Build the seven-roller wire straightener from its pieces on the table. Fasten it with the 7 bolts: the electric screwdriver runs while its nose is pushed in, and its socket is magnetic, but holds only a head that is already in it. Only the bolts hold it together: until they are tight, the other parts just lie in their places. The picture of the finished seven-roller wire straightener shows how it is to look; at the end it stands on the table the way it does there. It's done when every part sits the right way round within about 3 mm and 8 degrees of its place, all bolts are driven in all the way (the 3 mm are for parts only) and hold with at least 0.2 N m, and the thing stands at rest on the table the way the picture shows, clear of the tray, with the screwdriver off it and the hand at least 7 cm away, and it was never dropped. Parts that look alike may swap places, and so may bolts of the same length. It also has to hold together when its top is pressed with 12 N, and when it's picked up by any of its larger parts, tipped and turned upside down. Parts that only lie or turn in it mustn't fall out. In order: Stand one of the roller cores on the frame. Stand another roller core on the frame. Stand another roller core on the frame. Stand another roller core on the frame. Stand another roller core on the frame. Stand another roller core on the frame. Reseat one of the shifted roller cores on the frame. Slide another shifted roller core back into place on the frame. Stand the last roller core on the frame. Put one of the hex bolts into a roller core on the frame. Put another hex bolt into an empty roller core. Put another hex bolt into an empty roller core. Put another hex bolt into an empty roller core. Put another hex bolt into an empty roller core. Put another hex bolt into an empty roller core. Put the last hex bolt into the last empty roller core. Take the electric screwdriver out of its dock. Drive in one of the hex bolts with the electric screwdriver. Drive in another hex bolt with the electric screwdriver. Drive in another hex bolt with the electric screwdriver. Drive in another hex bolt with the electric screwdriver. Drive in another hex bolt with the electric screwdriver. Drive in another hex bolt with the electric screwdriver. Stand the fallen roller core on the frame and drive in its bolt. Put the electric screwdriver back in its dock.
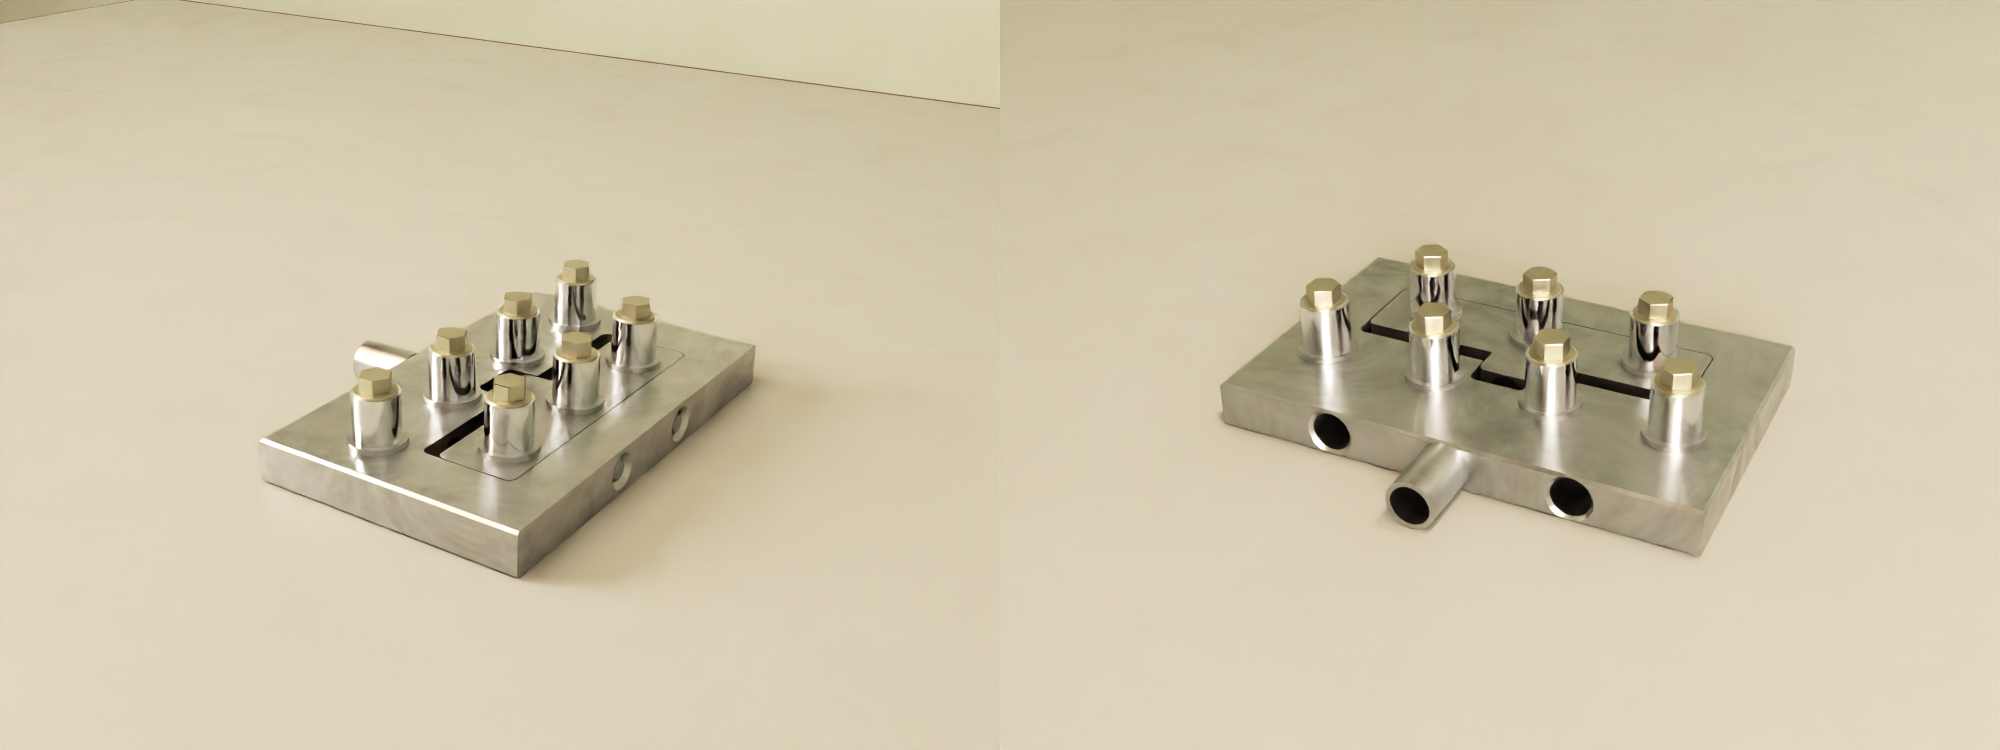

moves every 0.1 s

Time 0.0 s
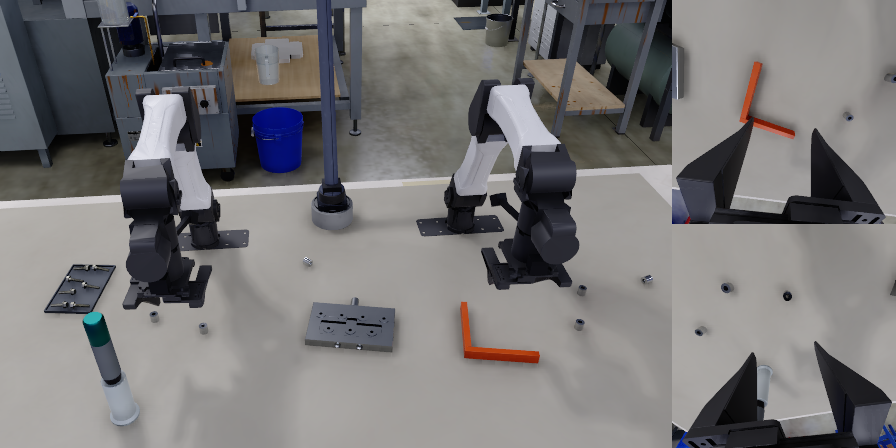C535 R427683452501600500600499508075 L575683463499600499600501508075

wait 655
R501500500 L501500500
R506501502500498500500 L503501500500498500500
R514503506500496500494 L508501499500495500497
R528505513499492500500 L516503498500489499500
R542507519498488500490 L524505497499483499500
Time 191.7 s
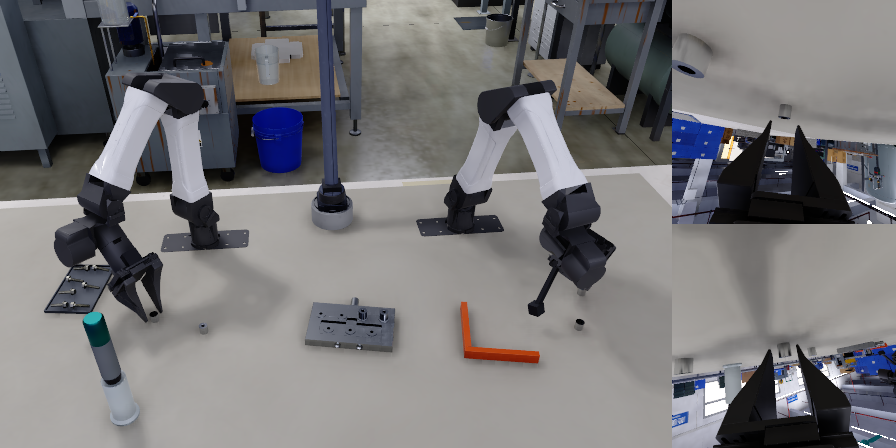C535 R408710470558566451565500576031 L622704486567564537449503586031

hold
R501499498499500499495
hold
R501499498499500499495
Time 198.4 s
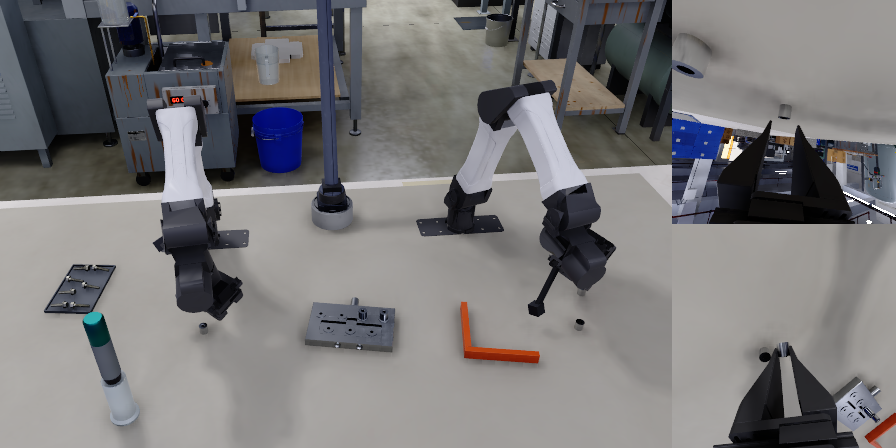C535 R433702470510595529553471580015 L622704486567564538449503586031

R508495510506493529500
R508495510504492529500
R508494509502492529500
R507495508500492528500
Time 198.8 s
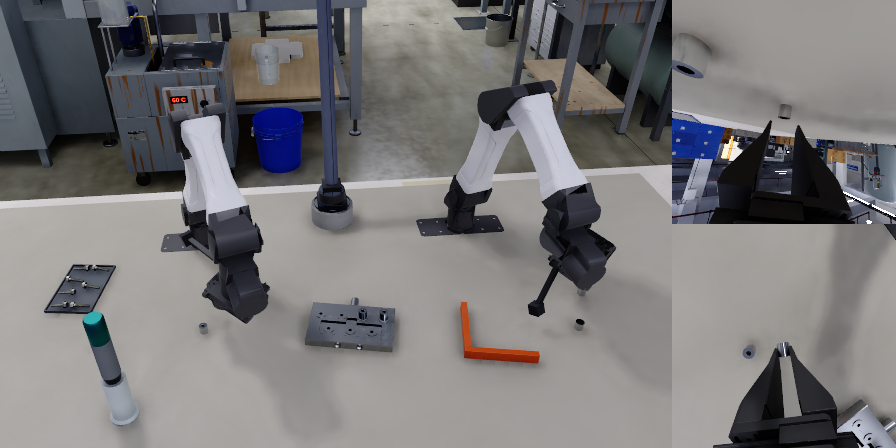C535 R439702472484593533550479584015 L622704486567564538449503586031

R506496507498492527500
R503500506498493524500
R501504504499494520500
R498506502
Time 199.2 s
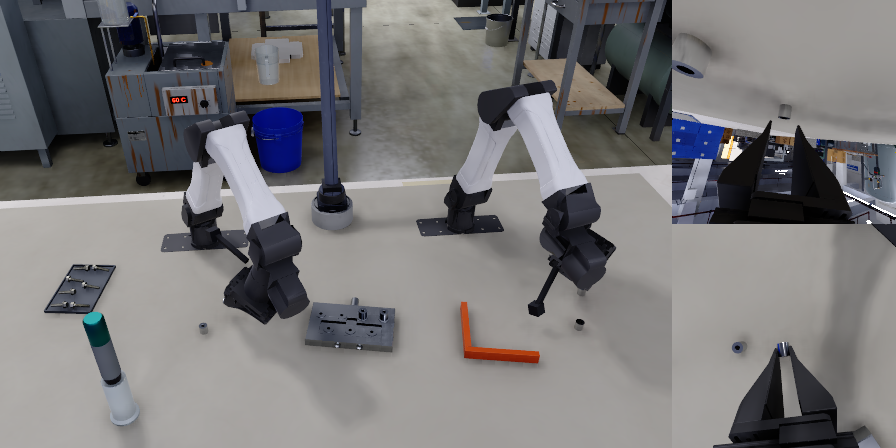C535 R442703474463588530546489588015 L622704486567564538449503586031

R497507500500498510500
R496505500
hold
R497501499
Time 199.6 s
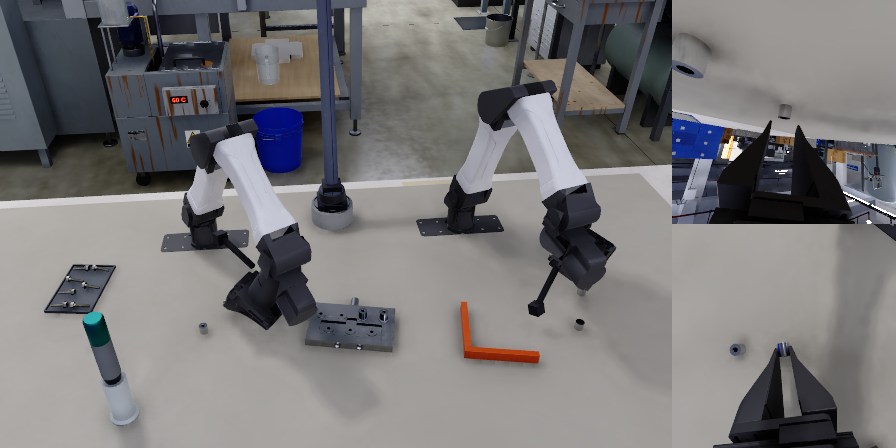C535 R442705475455584530545492589015 L622704486567564538449503586031

hold
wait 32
R499501500
R499502500
R499504500
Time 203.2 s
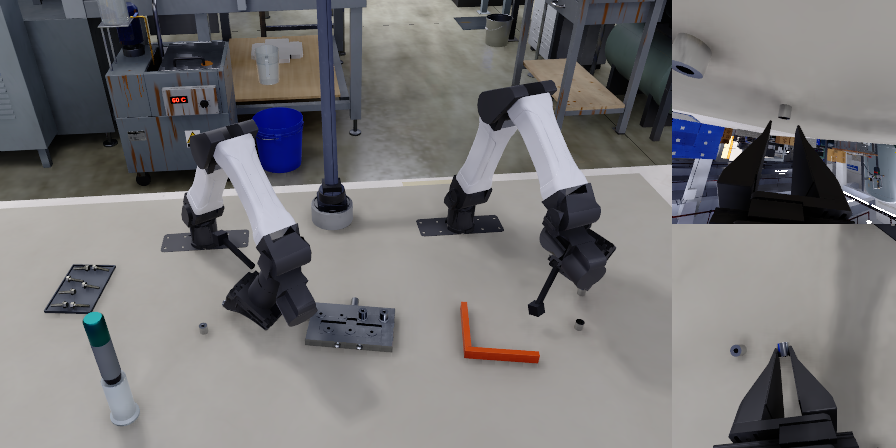C535 R441705475454584530545493589015 L622704486567564538449503586031

R499506499
R499508499
R499509498
R500509498
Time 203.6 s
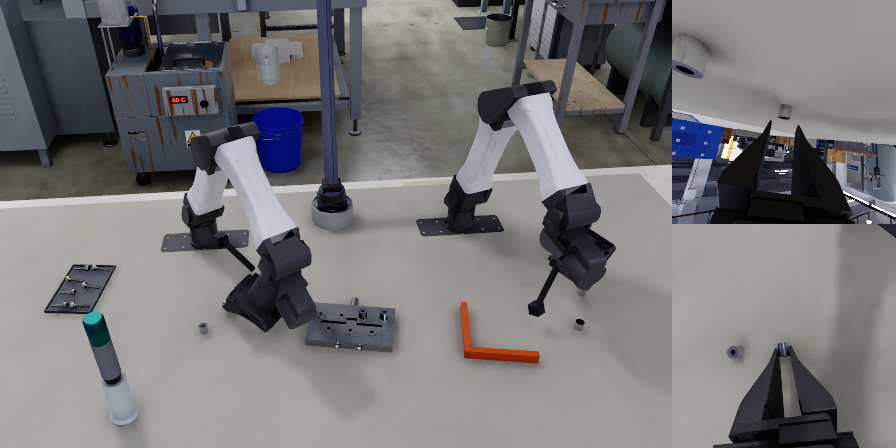C535 R441707475454583531545492589015 L622704486567564538449503586031

R500508498
R500507498
hold
hold
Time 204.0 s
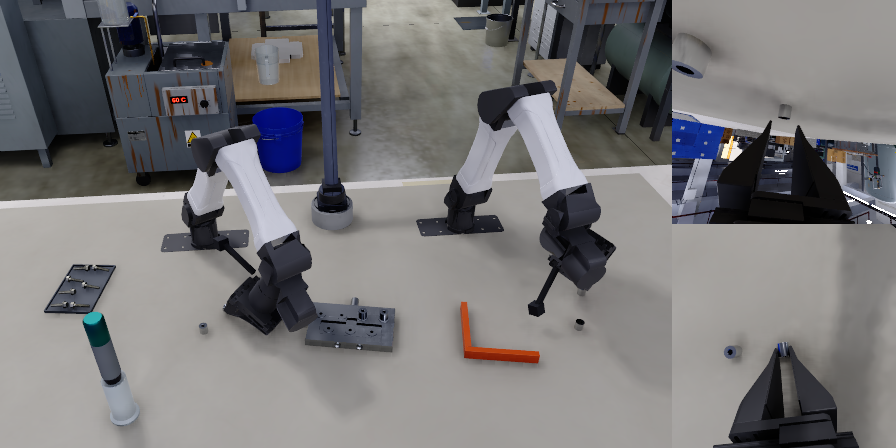C535 R441708475454583530545492589015 L622704486567564538449503586031

hold
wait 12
R500502499499500500515
R500502499499500500504
hold
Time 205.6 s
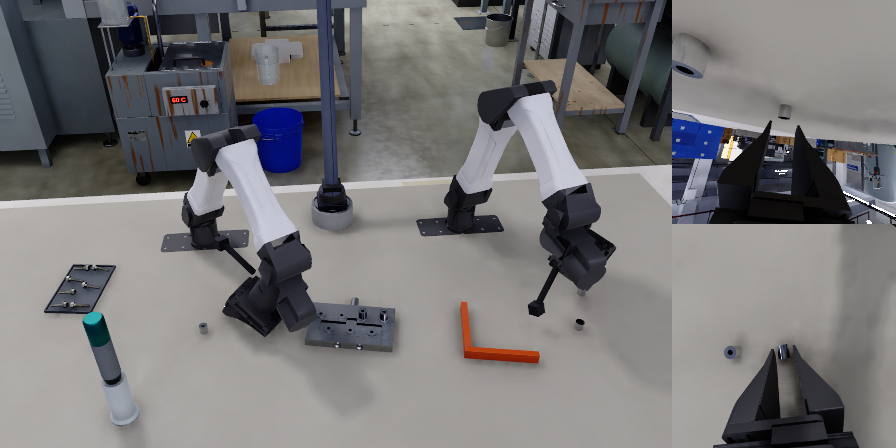C535 R441708475454583530545493589024 L622704486567564538449503586031

hold
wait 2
R500501499499500500512
hold
hold
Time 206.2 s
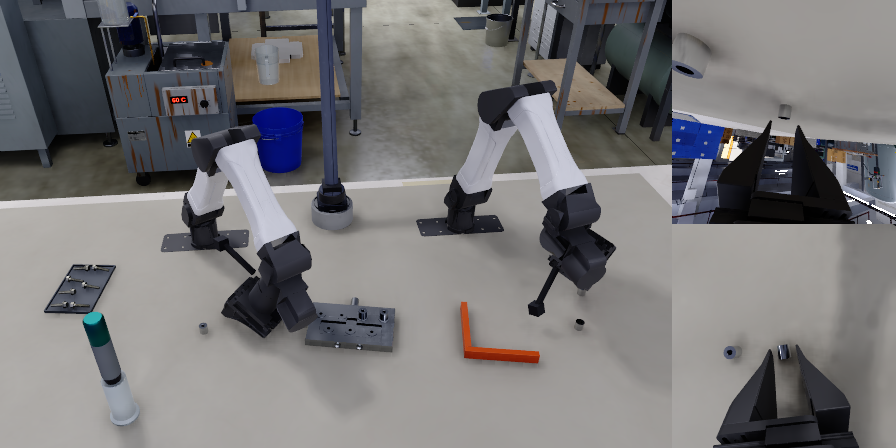C535 R441708475454583530545493589031 L622704486567564538449503586031

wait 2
R500499498
R500497498
R500492498
R500486499498500500500
R500481500498501499500
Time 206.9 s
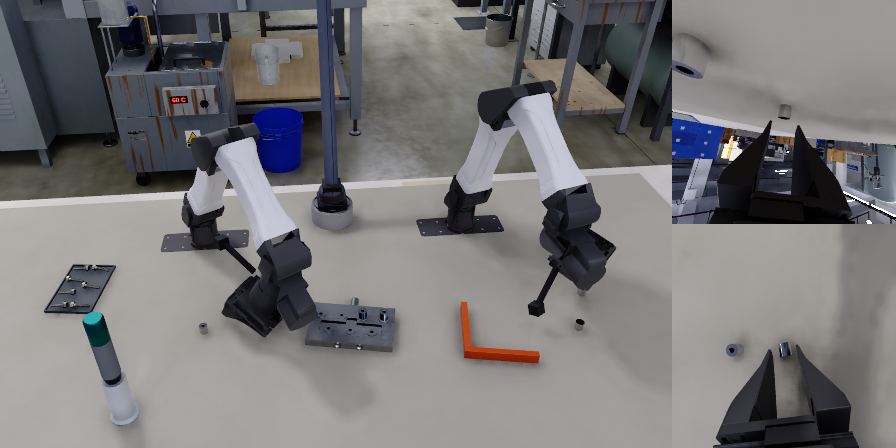C535 R442707474455584529545494589031 L622704486567564538449503586031

R499478502498502497500
R499481502498504493500
R500486503498506487500
R500492504498508482500
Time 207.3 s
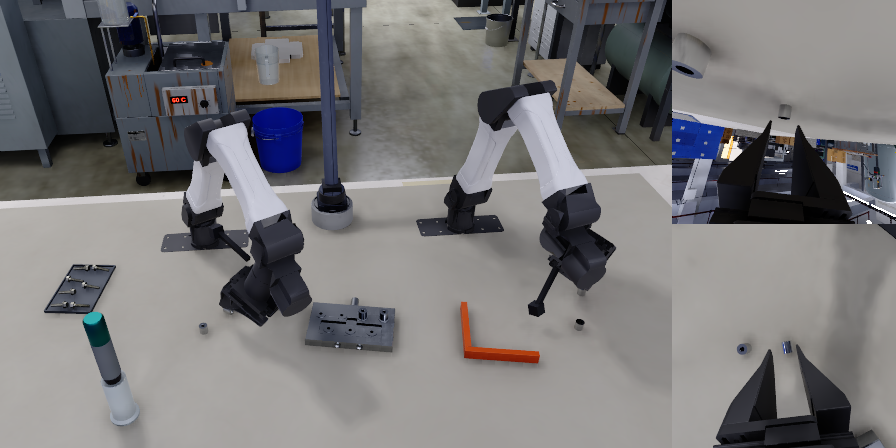C535 R441701475461588528548494587031 L622704486567564538449503586031

R502498504497508477500
R505502502495508474500
R508504500493507472500
R510505498491507471500
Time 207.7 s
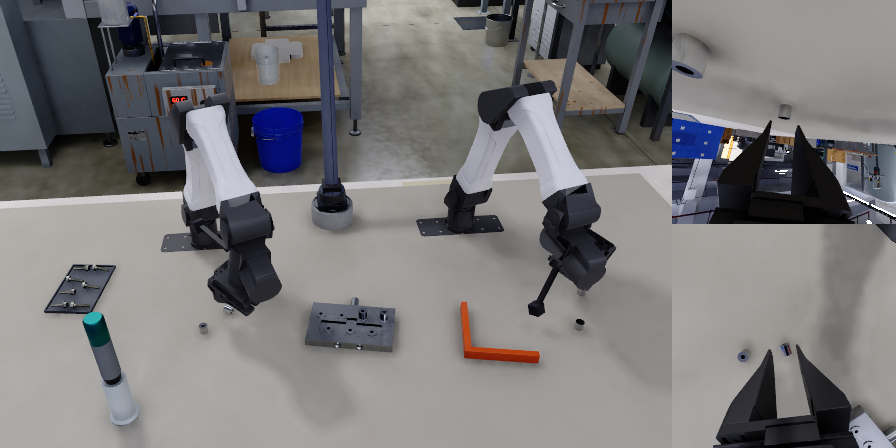C535 R439700477483595526555487583031 L622704486567564538449503586031

R510505496490506470500
R511504495488504470500
R511503494487503470500
R511503494485502471500
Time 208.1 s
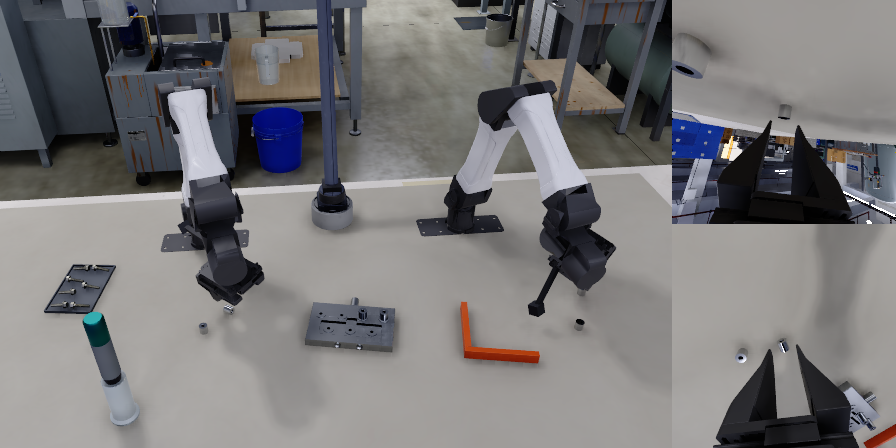C535 R440701477509598517556481580031 L622704486567564538449503586031

R511502493483501472500
R511501493482500473500
R510500492480500473500
R510499491479499474500
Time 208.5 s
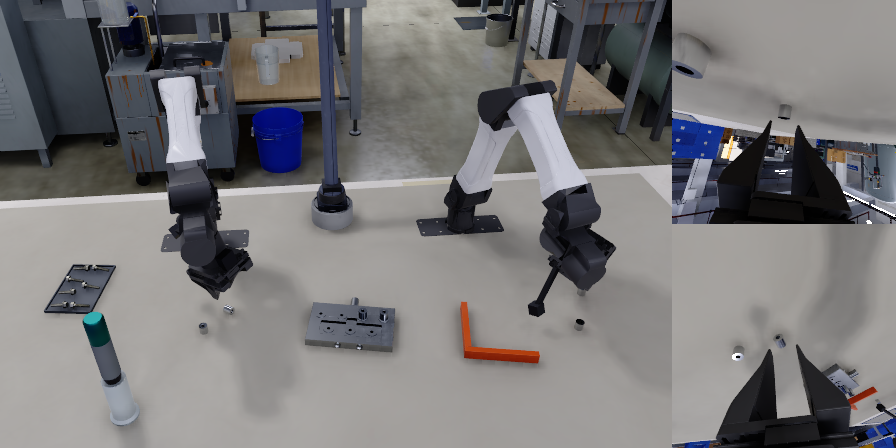C535 R440702478532595501555481581031 L622704486567564538449503586031

R510498490478498475500
R510497489476497476500
R509496489475496477500
R509495490474495479500
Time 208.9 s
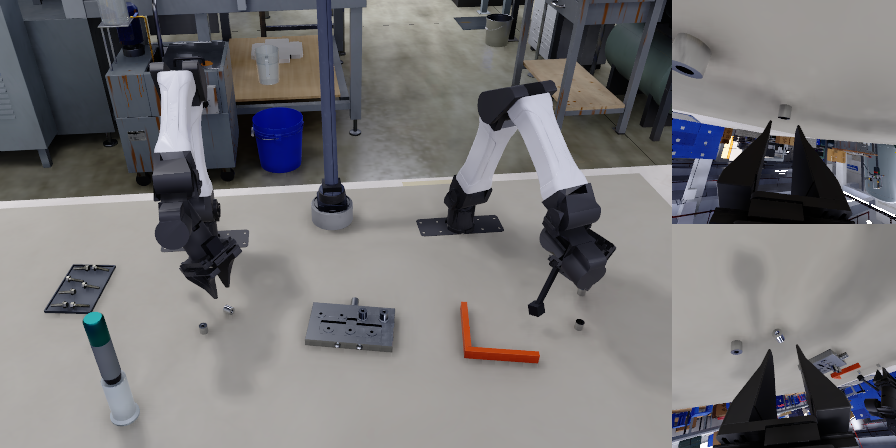C535 R440702478550585482553486584031 L622704486567564538449503586031

R508495489474494480500
R508499489476494483500
R507504490479495486500
R507506491484495490500
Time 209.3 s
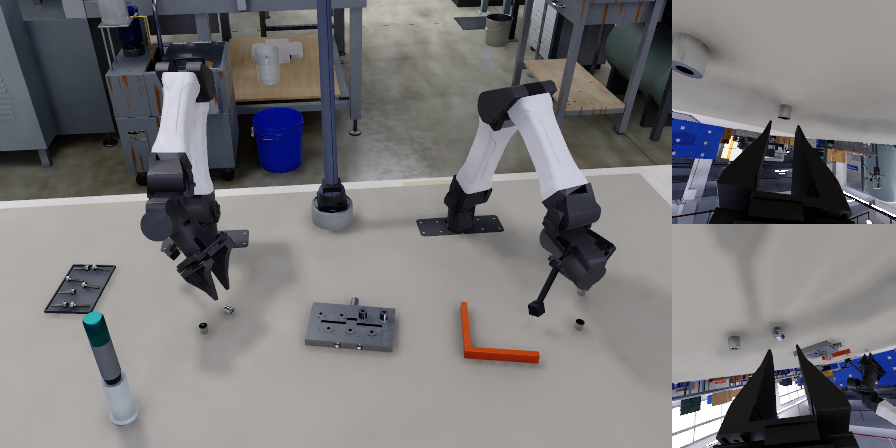C535 R441704478561573469550495586031 L622704486567564538449503586031

R506507490
R505504490
R504502491
R503500493
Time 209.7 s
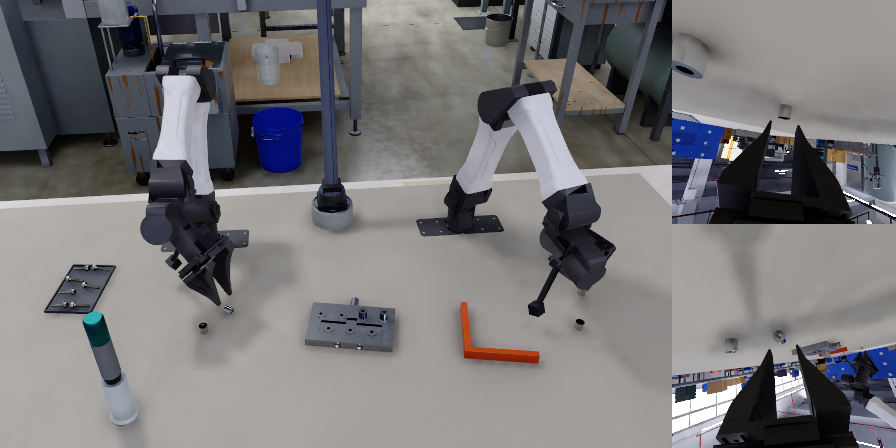C535 R442706476564569466548499588031 L622704486567564538449503586031

hold
R502499497497499499500
hold
hold
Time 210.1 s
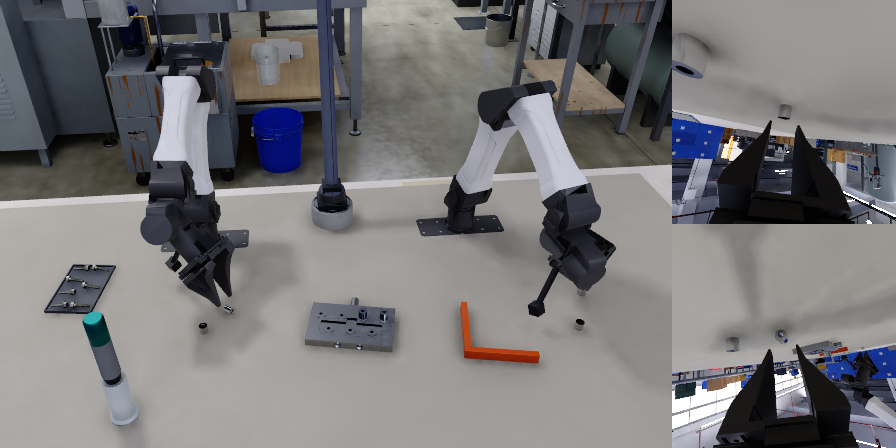C535 R442706476564568465548500588031 L622704486567564538449503586031

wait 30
R502500498
R503502498
R504505497
R504509497
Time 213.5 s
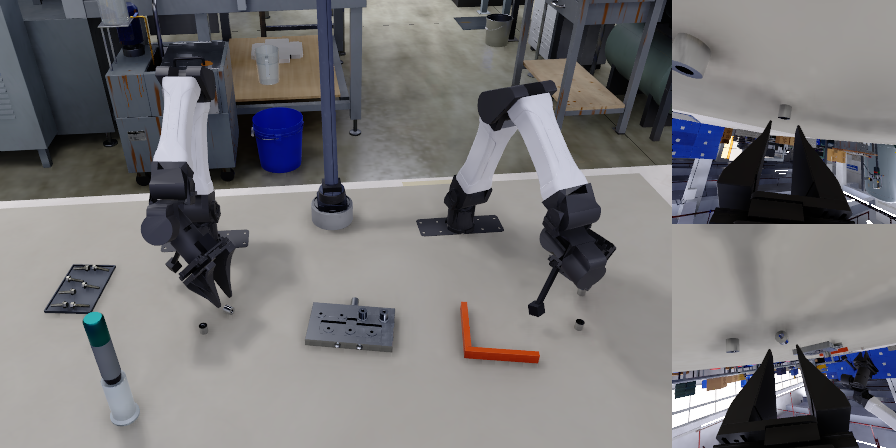C535 R442707476565568465547500588031 L622704486567564538449503586031

R504511496
R503511496
R502509496
hold
